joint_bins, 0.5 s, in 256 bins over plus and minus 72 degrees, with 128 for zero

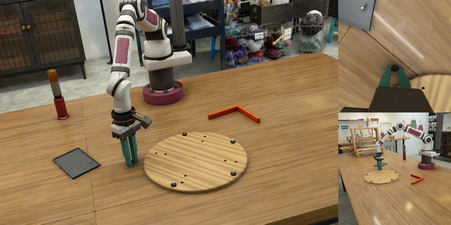R joints 25 57 77 -15 54 105, 442 -210 13, -1 0 -100, -58 81 0, 16. Camera 1395 -280 634, -88 19 -45, 26 96 -10

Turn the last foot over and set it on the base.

128 128 128 130 128 127 98
